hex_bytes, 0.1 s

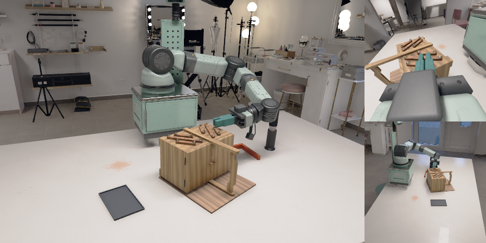R 136 361 951, -94 12 -33, -34 -4 94, 6. Camera 549, 1 35 94, 100 -2 0

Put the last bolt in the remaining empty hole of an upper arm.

7FB8007FE800800800FFC
